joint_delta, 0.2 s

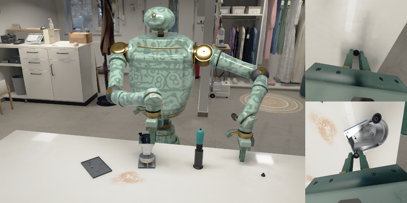R joints 60 -4 -58 73 92 -133 18, 482 37 135, 0 0 -100, -100 0 0, 18. L joints 41 75 -70 97 90 -68 -46, 360 461 12, 0 0 -100, -100 0 0, 18. Torso joints 342. Base. Camera 1553 244 735, -92 -18 -35, -19 98 0

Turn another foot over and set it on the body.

R498499499497495503496499 L401483621494491467496498 T502 B500500500
